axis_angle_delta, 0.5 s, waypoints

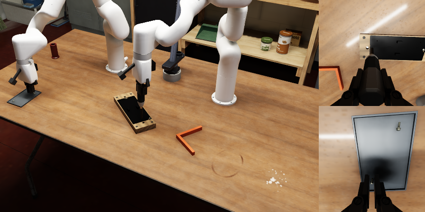R 509 -551 49, 5 0 -100, -2 -100 -1, 8. L 442 76 206, 5 -3 -100, -55 -83 0, 30. Camera 1548 773 1049, -71 -39 -58, -48 88 0

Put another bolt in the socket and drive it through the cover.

right position: 0.1 0.0 -0.6; rotation: -0.41 -0.71 -0.58 0.4; gripper: 0.9
left position: 0.0 0.0 0.0; rotation: 0.25 0.82 0.51 0.1; gripper: 0.0
